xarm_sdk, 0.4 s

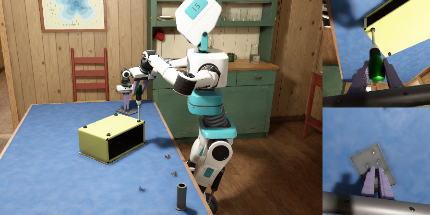R 556 -400 40, 1 -5 -100, 96 29 0, 9. L 426 150 319, 28 -46 -85, 86 52 0, 38. Base. Camera 288 1880 829, 0 -95 -33, -100 -1 1
right.set_servo_cartesian([556.2, -399.7, 40.2, -179.9, 2.8, 106.8])
right.set_gripper_position(60)
left.set_servo_cartesian([425.9, 149.9, 318.6, 179.7, 32.3, 120.9])
left.set_gripper_position(250)
base.move(0.0, 0.0, 0.0)

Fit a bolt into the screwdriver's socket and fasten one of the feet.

right.set_servo_cartesian([556.4, -399.7, 40.2, -179.9, 2.8, 106.8])
right.set_gripper_position(63)
left.set_servo_cartesian([426.0, 150.0, 321.7, 179.8, 32.3, 121.0])
left.set_gripper_position(3)
base.move(0.0, 0.1, 0.0)
